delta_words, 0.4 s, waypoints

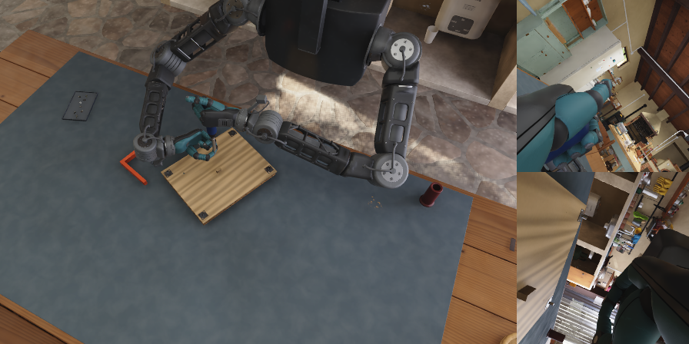R -135 1044 746, 88 22 -42, 44 -5 90, 0, tips 18 39 106, 20 50 107, 6 44 67, -10 42 59. L -172 821 794, -59 -6 80, 80 4 59, 0, tips 61 -97 79, 22 -37 73, 5 -38 75, -11 -35 72. Base. Camera 1172, 0 84 54, 100 0 0

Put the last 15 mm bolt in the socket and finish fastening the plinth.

R right 0t500502499i500499500m500500500r500500500 L right 16 down 1 away 12 tipaway 0t499500500i500498495m501497495r500498496 B500500500
